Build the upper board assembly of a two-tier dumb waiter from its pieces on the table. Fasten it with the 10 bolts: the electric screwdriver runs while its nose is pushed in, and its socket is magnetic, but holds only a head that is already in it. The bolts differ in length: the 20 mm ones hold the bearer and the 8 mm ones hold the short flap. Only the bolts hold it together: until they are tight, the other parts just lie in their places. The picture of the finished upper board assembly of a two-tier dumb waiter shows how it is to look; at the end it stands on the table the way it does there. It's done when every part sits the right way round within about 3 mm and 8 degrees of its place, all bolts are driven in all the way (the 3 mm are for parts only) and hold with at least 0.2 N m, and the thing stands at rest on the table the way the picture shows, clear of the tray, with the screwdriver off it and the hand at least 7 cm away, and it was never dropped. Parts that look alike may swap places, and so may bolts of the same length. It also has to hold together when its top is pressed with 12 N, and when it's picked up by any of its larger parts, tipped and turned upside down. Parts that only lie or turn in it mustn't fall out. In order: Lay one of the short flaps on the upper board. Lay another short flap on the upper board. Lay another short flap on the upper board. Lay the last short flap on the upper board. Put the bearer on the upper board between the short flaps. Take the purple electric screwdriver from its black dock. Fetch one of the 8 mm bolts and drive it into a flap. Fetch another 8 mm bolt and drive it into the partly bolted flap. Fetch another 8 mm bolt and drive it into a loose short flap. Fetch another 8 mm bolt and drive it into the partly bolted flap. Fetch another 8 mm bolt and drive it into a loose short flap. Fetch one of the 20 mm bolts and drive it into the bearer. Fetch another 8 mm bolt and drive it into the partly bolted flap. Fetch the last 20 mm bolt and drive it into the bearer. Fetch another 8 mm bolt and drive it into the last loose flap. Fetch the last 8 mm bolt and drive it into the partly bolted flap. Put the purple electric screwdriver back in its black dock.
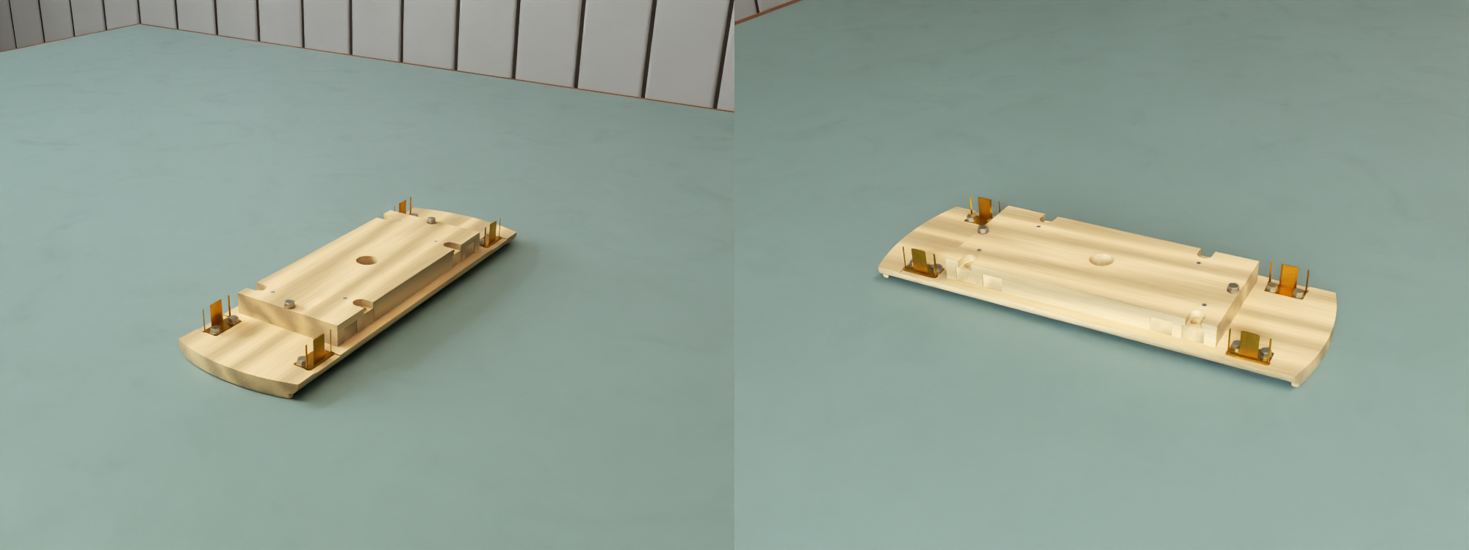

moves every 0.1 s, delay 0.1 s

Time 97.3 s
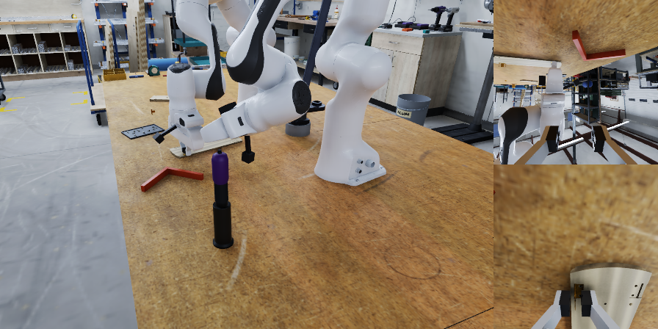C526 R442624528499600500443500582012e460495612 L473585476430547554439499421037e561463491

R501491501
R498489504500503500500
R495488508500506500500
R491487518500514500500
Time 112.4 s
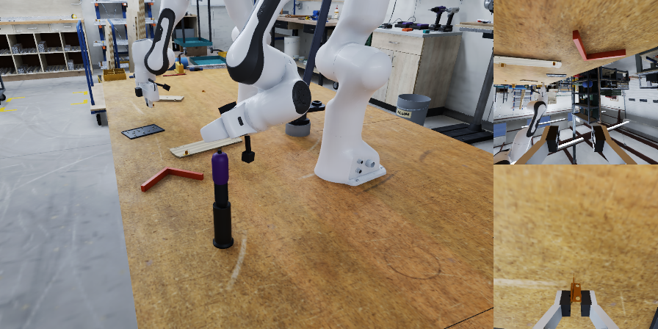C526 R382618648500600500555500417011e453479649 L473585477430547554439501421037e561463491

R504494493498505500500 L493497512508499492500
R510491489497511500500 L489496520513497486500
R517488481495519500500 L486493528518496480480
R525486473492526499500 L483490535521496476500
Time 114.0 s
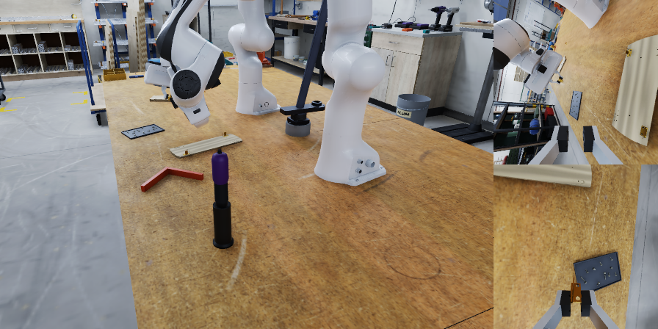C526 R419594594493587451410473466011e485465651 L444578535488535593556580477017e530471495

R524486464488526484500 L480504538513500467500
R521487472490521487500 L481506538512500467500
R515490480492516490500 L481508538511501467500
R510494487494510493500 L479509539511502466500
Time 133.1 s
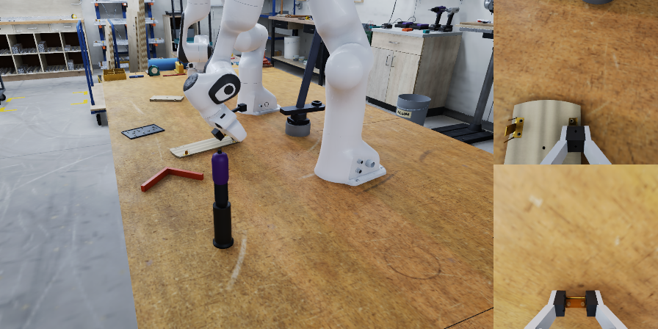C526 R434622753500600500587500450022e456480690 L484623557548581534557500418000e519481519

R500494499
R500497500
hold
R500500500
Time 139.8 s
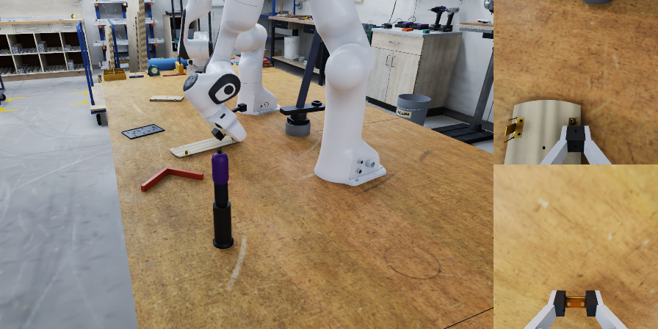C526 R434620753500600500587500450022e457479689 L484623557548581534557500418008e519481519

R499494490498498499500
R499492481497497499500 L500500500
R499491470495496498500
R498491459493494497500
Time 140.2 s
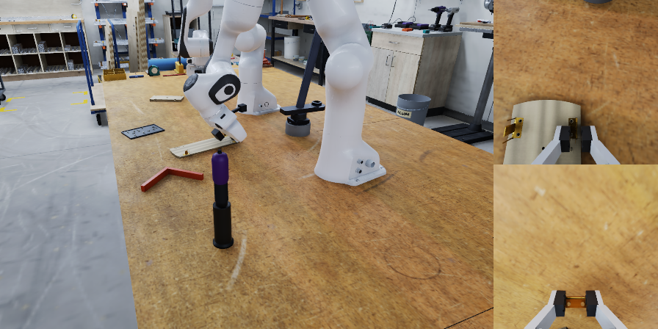C526 R433617747501600497588497453022e461475685 L484623557548581534557500418012e519481519

R498491451492493497500 L500499500
R499490447491492498500 L500497500
R500489446490492498500 L500494500
R502490445490492498500 L500491500
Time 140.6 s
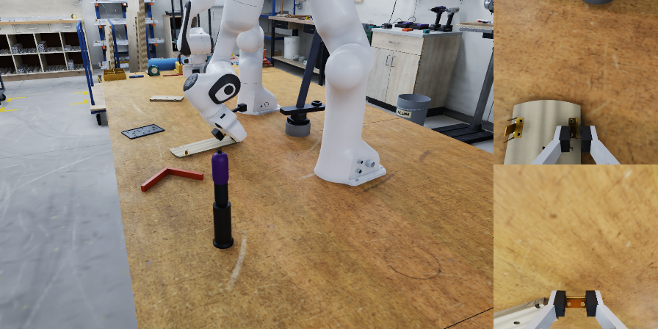C526 R432613726506599486593489464022e472469678 L484623557548581534557500418012e520480518

R502490445490492498500 L498488501501500501500
R501489446490492498500 L494485501501500502500
R500489447490493498500 L486481503502500506500
R499490448489493499500 L477477507503500510504
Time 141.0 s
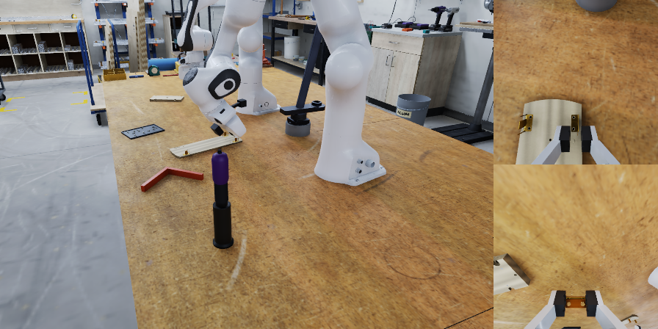C526 R433609702511596473596482477022e483465675 L482617557545582534557503418012e524477516

R499491449489493499500 L468475511504500513500
R498491449489493499500 L462473513505501516500
R497491448489493500500 L458471513506501518500
R497490447489493500500 L456468511506500519500
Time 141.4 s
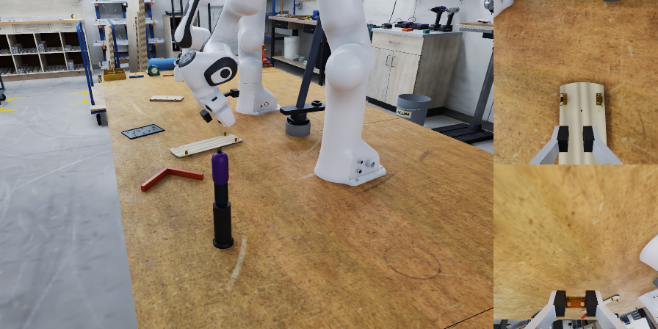C526 R432605680516591461597478490022e489464672 L468606562528587540554520418016e529473514

R497491449489493500500 L456468510505500519500
R497492452490494500500 L457468511505500519500
R498492453490494500500 L459470512505500519500
R500491451489494501500 L459470512505500519500
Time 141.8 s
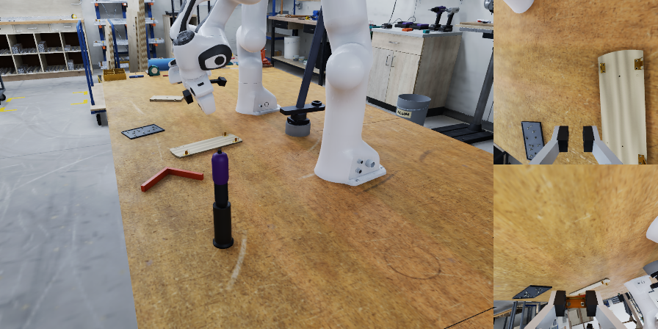C526 R431601656521583449597478504022e490463670 L447590568500588548543544421016e531472513

R500491449488494501500 L462473510504500517500
R499492448488494501500 L466477507503500515500
R498492448489494501500 L475484506502500511500
R497491449489495502500 L485490504502500507500
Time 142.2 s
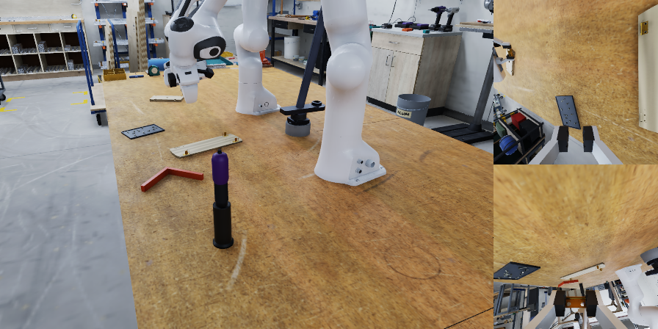C526 R431598637525576440597480515022e488464666 L434580571483583552533555423016e530473513

R497491448488495502500 L493495502501499504500
R498491447488495502500
R500492446488495502500
R500492446488496502500
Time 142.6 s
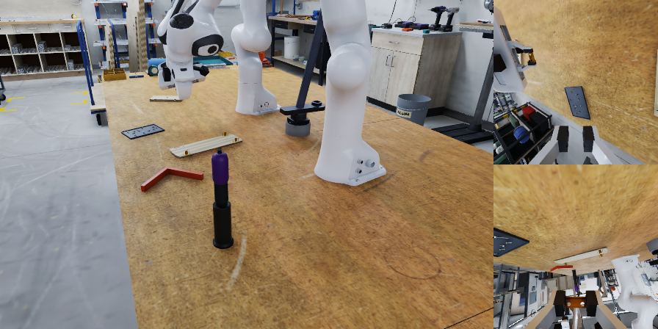C526 R430594614528566431596486526022e483464660 L431578572479582553530557424016e530473513

R500492446488496502500
R500491446488496503500
R500492450489496503500
R499493456490497502500
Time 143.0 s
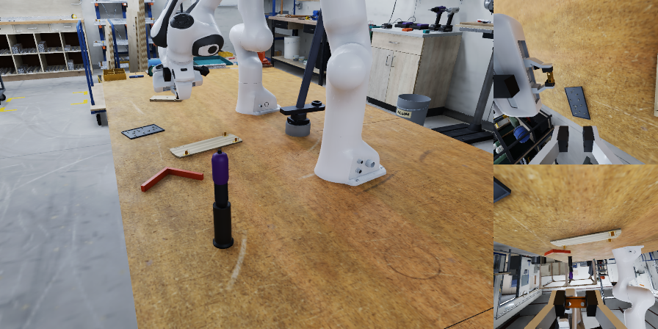C526 R430591591532556423594495534022e478466653 L431578572479582553530557424016e530473513

R498496466492498501500
R497498478495499501500
R497499489497500501500
hold
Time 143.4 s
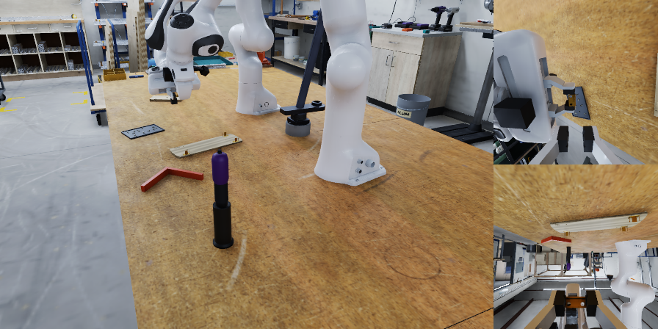C526 R429589579533549419593499538022e475468649 L431578572479582553530557424016e530473513

hold
hold
hold
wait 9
L500502501
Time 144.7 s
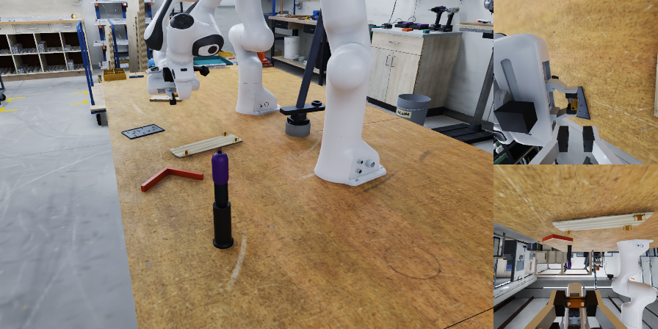C526 R429589578533548419593500538022e475468649 L431578572479582553530557424016e530473513

L500504503
L500508505
L499510507501499501500
L498511507
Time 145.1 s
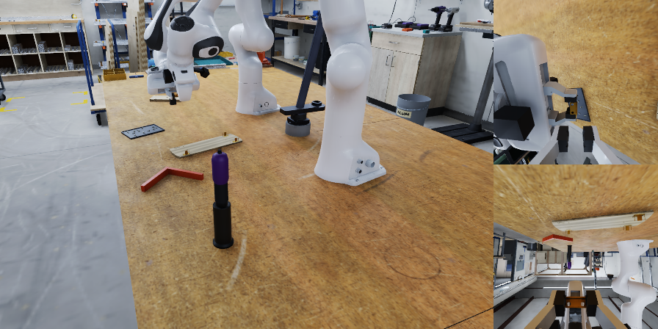C526 R429589578533548419593500537022e475468649 L431582574478582554531558424016e528474515

L498510506
L497508505
L498507505
L498504503
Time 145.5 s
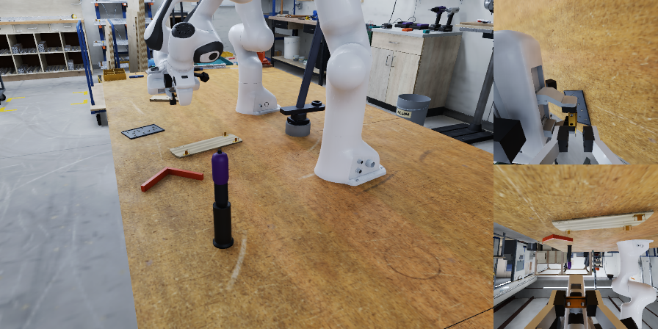C526 R429589578533548419593500538022e475468649 L430585576478581554531558425016e525476516

L499502502
L500502501
L500502501
hold
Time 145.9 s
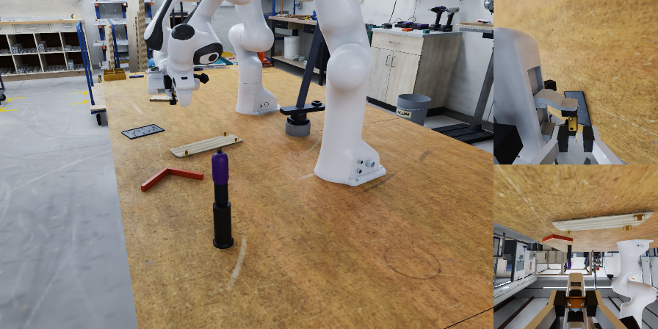C526 R429589578533548419593500537022e475468649 L430586577478581554531558425016e524477517

hold
L500500499500500500484
hold
L500500500
hold
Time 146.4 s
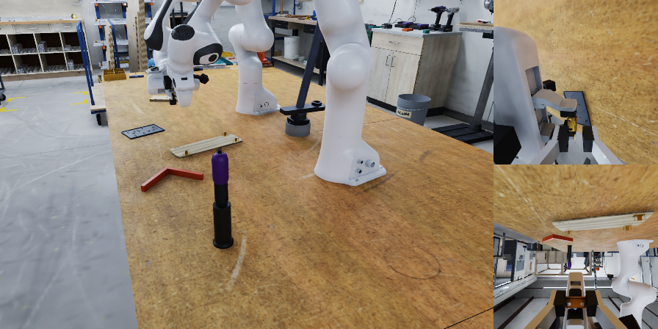C526 R429589578533548419593500538022e475468649 L430586577478581554531558425001e524477517

hold
L500500500
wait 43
R500500500500500500514
hold
hold
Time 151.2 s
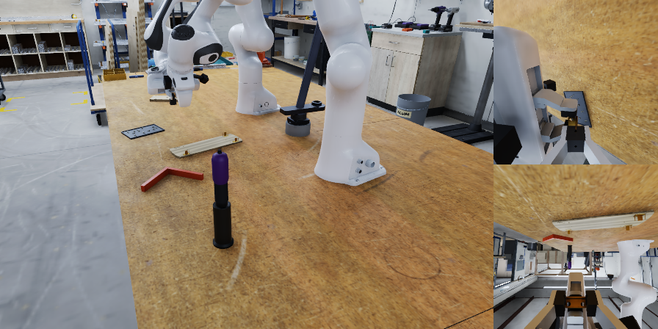C526 R429589578532548419593500537029e475468649 L430586577478581554531558425000e524477517

hold
hold
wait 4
R499499502 L501498499
R498497505 L501496497
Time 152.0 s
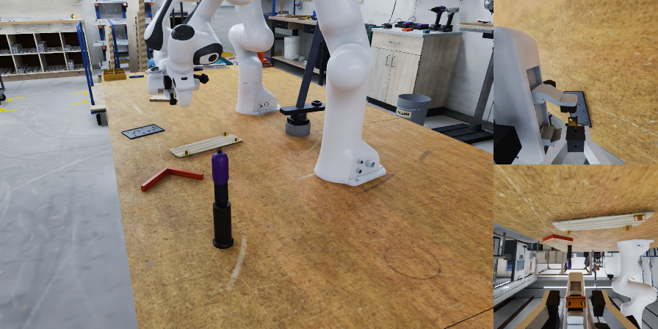C526 R429589578533548419593500537036e475468649 L430586577478581554531558425000e524477517

R495494510 L502494495
R494492514501500499500 L502495494499503501500
R492494520503502498500 L502497493496508504500
R490499527506504496500 L501502490493513507500
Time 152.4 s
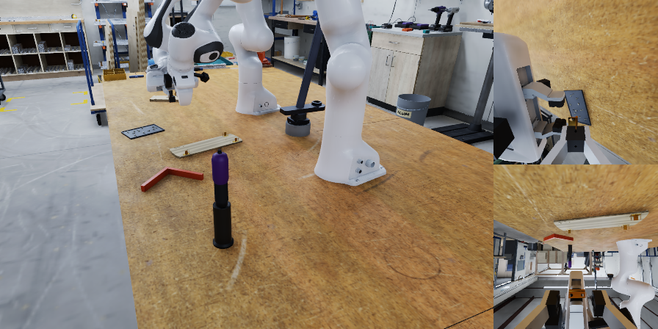C526 R427587583533549419593499537036e477467653 L430584575478582553527558423000e526475515

R488504535511507492500 L501507490490520510500
R487507541515510489540 L499512489488525512500
R486510547517513488540 L499513488487529513500
R485512551519515488540 L500514487487530513500
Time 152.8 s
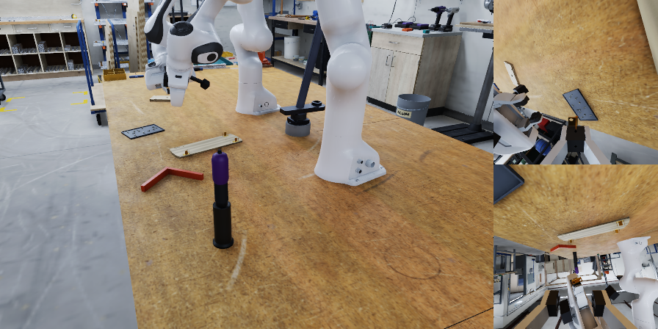C526 R421589602529560426596478520052e479466657 L431588569482587546485544411000e525476515

R484513551519515488529 L501514487487531512500
R484514551519516488500 L502516487487531511500
R485515551519517489500 L501515485488531510500e495504502
R485515551519518491500 L501514486488532509500
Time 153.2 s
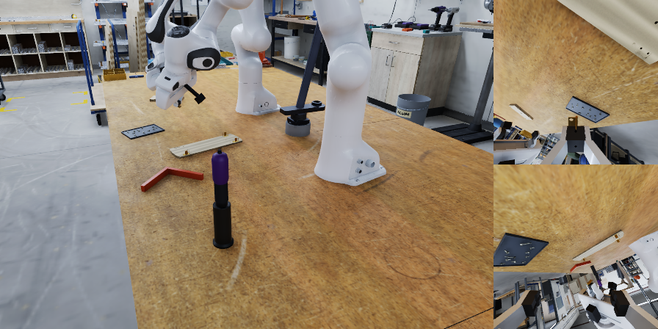C526 R416594622525573436592461492080e478465661 L431594564485591538443523421000e522478515

R486515553518519491500 L501513486488532509500
R486516554518520492500 L502514487489532508500
R486515554518520493500 L502513487490531506500
R487515552517520494500 L501513487490530505500
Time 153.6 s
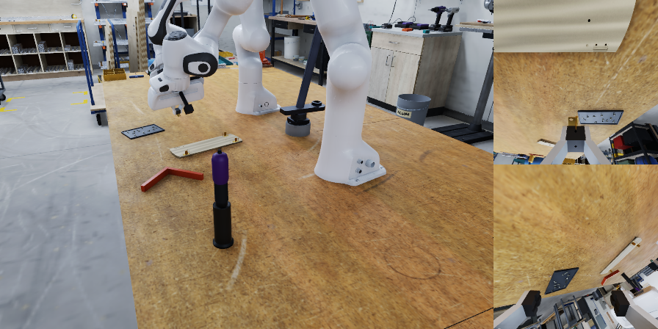C526 R410601645519585450578456456080e475466663 L431600558489595528410502456000e520479514

R487515552517521495500 L500513487490531505500
R487515553517522495500 L501515488490533504500
R485513552516523496500 L500515488491534504500
R484513552515523498500 L500515487491534503500
